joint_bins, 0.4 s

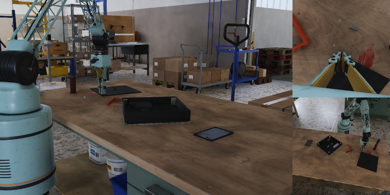R joints 11 39 108 0 33 -157, 755 -139 40, 0 0 -100, 55 83 0, 5. Torso joints 5. Base. Camera -1076 -732 419, 96 15 -22, 16 -99 0

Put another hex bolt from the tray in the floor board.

128 129 128 128 127 128 10 128 128 128 128
